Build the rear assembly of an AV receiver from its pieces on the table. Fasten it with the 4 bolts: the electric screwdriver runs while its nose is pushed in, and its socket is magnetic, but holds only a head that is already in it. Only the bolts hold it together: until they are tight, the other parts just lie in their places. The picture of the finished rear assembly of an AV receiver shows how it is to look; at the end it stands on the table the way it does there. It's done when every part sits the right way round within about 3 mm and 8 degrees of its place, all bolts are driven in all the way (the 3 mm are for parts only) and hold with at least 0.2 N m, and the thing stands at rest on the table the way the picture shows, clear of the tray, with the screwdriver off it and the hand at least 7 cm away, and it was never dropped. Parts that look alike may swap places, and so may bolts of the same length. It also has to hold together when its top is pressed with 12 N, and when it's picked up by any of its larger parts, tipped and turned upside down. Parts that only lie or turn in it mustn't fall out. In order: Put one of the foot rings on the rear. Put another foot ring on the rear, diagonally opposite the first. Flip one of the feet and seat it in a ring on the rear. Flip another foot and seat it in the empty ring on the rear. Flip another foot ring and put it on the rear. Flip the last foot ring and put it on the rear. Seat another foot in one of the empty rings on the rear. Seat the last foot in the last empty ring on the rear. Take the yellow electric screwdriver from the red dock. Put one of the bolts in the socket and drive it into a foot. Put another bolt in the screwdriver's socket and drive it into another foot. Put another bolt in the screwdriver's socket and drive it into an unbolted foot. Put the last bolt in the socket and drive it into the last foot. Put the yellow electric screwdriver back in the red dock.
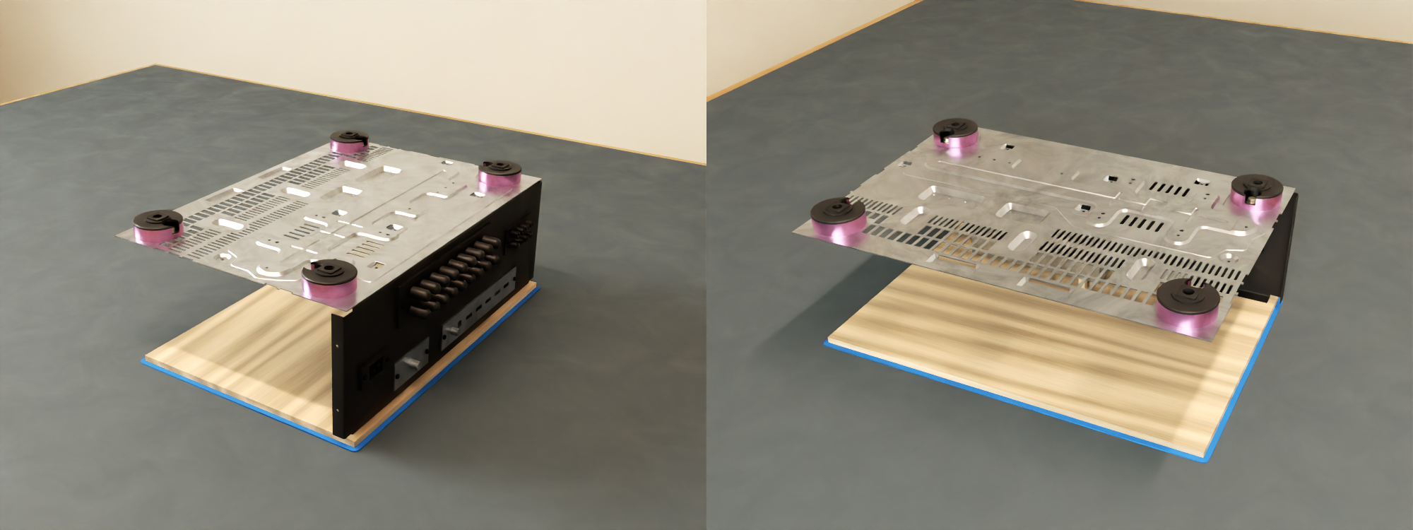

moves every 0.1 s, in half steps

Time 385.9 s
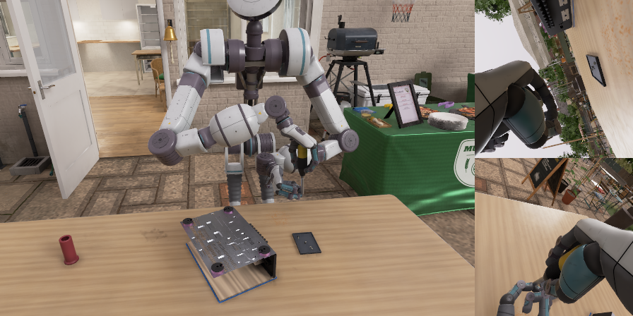C525 R562632520501600496585497447024t521534653i535577654m509580653e431616530 L565662517587516454544516588000t525450633i529434635m509445579e632643612

R498498498500478498500
R498500498
Lt499496499i500504498
Lm500500501
Lt499497499i500503498m500500502
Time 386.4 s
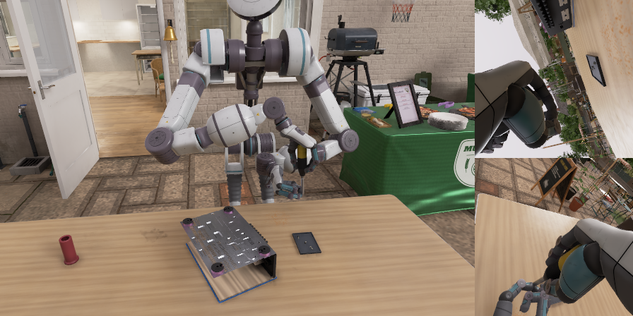C525 R562632520502600496588497453024t521534653i535577654m509580653e428614529 L565662517587516454544516588000t525449633i528435635m509445579e632643612

R500500500 Lm500500503
Re565634603 Lm500501503
Lm500501503
Lt500497498i500502499
R498496500498500502500 Lm500499500
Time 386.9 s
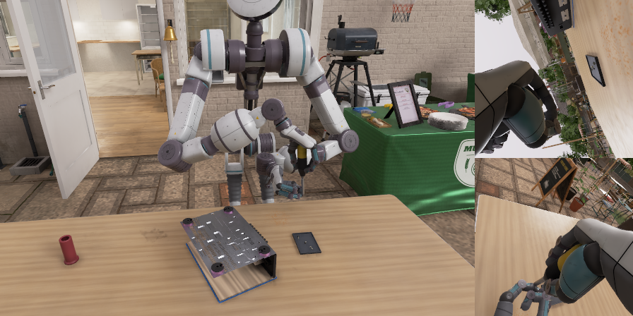C525 R562632520502600497588496453024t521534653i535577654m509580653e436631543 L565662518587516454544516588000t525449633i528435634m509446583e632643612

Rm499485494 L500498498t499499499i500500501
Lm500500501
Lm500501502
R502496500 Lm500501503
R500496502500500500500
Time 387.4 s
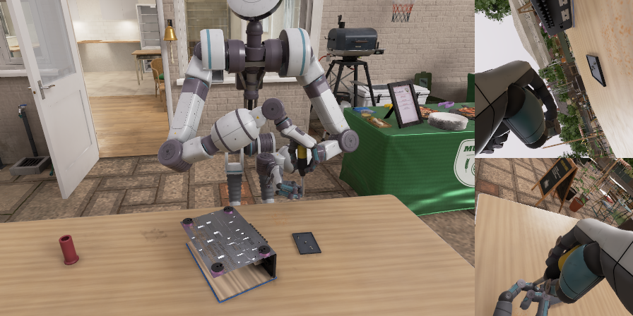C525 R562632520502600496588497453024t521534653i535577654m508580653e436630542 L565662517587516454544516588000t525449633i528435635m509446585e632643612

hold
hold
Lm500500501
R500500500
R500498500
R500496500
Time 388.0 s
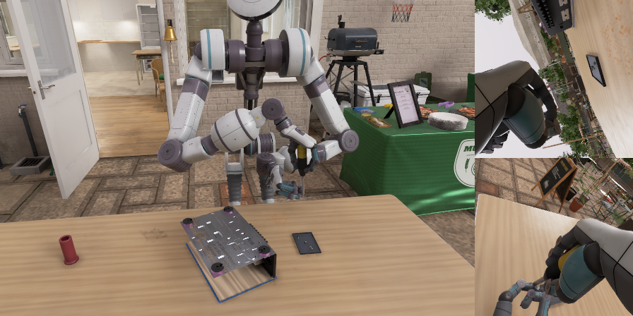C525 R562632520502600496588496453024t521534653i535577654m508580653e436631542 L565662517587516454544516588000t524449633i528435635m509446586e632643612

R500490500
R498484502
R498478502
R498474500
R500472500
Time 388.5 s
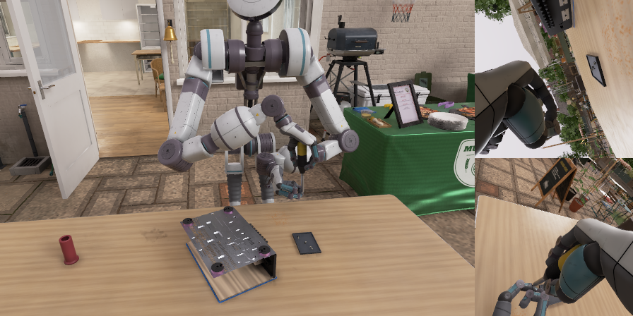C525 R562629520502600496588496453024t521534653i535577654m508580653e437629541 L565662517587516454544516588000t524449633i528435635m509446586e632643612

R500472500
R500478500
hold
R502494500
hold
